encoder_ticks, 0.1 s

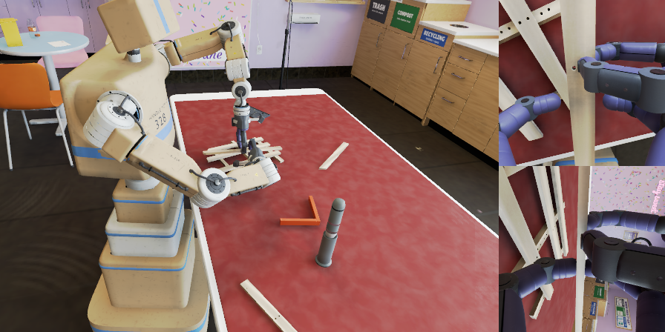R joints 57 10 -62 60 -53 32 26, 400 94 97, -19 96 -18, -4 18 98, 2, tips 0 -11 130, 0 8 130. L joints 114 13 -113 109 -57 10 -73, 368 84 95, 5 -17 -98, 19 -97 18, 38, tips 0 27 130, 0 -27 131. Torso joints 418. Base. Camera 342 -1008 758, 5 83 -56, 100 -1 6
2694,2158,1347,2736,1448,2410,2344,2,0,-11,130,0,8,130,3343,2201,763,3285,1403,2165,1219,38,0,27,130,0,-27,131,418,0,0,2048

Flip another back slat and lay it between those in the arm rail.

2694,2158,1347,2736,1448,2409,2344,0,0,-2,125,0,-7,119,3343,2201,763,3285,1404,2165,1219,27,0,21,130,0,-22,130,418,0,0,2048
